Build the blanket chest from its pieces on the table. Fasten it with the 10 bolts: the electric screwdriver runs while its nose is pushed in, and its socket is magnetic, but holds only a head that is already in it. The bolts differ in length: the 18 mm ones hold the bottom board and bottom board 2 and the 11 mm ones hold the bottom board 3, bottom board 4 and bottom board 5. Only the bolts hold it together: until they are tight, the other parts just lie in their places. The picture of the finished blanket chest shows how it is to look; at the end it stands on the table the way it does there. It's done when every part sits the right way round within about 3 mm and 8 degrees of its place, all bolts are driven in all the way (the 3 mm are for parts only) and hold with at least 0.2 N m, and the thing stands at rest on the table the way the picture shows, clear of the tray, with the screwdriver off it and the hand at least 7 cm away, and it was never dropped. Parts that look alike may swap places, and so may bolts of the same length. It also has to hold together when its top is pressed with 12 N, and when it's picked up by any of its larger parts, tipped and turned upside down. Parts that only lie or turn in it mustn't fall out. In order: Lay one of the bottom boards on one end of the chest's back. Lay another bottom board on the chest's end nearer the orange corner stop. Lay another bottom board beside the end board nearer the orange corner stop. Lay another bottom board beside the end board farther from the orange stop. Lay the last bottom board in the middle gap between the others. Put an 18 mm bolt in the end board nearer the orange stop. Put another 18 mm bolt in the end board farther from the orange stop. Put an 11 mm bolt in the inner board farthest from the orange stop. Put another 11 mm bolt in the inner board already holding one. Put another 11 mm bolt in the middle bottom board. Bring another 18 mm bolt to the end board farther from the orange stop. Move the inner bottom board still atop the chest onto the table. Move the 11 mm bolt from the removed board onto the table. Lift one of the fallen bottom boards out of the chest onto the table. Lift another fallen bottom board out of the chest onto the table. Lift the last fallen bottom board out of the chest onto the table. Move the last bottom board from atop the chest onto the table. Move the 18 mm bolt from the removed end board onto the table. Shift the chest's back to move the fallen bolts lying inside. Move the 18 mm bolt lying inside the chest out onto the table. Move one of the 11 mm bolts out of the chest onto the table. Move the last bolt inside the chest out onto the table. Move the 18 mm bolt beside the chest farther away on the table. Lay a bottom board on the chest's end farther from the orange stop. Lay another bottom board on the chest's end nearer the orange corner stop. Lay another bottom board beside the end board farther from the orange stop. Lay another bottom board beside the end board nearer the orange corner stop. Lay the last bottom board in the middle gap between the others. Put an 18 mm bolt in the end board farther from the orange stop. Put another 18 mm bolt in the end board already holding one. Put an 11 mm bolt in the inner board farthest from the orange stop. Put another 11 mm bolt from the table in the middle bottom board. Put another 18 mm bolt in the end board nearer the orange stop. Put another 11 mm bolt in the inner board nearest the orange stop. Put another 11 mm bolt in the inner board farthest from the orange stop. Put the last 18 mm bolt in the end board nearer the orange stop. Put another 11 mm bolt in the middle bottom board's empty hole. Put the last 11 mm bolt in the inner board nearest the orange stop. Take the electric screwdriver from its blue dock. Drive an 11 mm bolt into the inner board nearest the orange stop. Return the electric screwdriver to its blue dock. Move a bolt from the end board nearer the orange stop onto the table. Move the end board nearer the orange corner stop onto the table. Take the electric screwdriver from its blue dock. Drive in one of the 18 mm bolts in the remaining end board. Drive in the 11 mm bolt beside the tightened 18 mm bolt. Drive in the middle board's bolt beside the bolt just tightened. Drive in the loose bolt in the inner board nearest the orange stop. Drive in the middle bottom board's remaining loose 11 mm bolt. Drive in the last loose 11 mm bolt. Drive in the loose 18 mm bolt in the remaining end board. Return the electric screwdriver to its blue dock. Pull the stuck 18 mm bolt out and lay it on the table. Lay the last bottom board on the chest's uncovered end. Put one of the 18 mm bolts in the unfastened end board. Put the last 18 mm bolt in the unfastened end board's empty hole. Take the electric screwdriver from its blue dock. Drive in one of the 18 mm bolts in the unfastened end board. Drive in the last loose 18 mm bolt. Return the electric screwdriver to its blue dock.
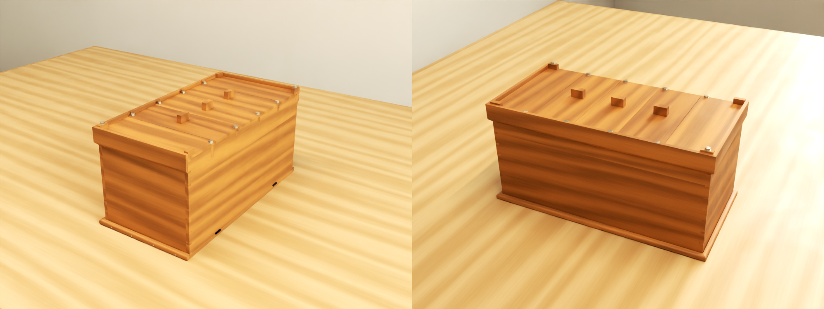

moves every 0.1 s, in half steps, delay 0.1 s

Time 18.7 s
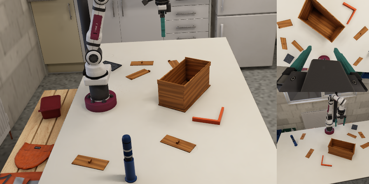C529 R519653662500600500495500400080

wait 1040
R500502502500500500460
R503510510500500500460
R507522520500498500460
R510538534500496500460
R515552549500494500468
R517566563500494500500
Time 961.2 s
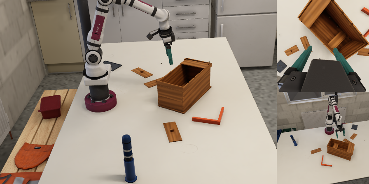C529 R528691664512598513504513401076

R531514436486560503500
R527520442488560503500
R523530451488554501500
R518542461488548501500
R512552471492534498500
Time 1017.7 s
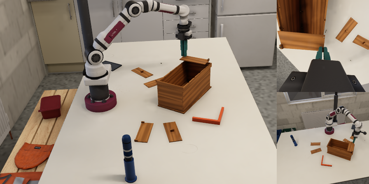C529 R549699701500600500416500554005

R467460558500486500500
R458480572502484502500
R454502579500484502500
R450522581500486500500
R450538581502486500500
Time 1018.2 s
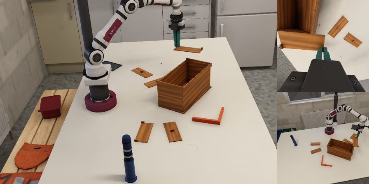C529 R540693716500600500410500544005

R454550575502488502500
R460560566502488502500
R463570564502488500500
R465578562502488500500
R469582554502490500500
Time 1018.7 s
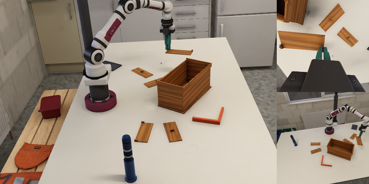C529 R528706735500600499406500533005

R473584548502490500500
R478588541502490500500
R482586537502490498500
R487574527502494498500
R493558516502496500500
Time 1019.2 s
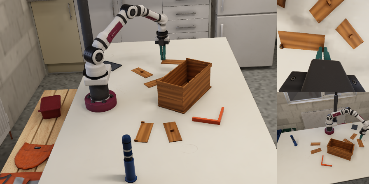C529 R521728747500600499403500524005

R498538508
R498522504
hold
hold
hold
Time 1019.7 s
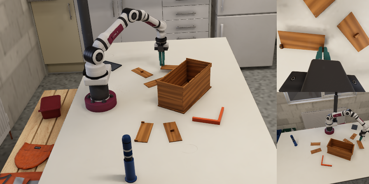C529 R520738750500600500403500522005

hold
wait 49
R500504500
R500508500500498498500
R500512500
R500514500
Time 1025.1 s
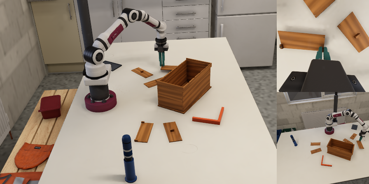C529 R520739750500600500402500522005

R500514500
R500514500
R500512500502500500500
R500510500
R500508500
